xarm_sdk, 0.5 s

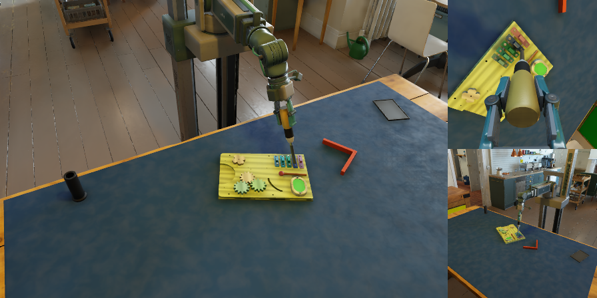R 622 -27 193, 33 12 -94, 88 32 35, 34. Base. Camera 1320 -602 872, -66 33 -67, 45 90 0
arm.set_servo_cartesian([622.0, -27.4, 192.6, 159.3, 0.2, 110.0])
arm.set_gripper_position(303)
base.move(0.0, 0.0, 0.0)

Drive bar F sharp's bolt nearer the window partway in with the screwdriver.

arm.set_servo_cartesian([665.7, -26.6, 218.2, 178.1, 0.1, 110.2])
arm.set_gripper_position(217)
base.move(0.0, 0.1, 0.0)
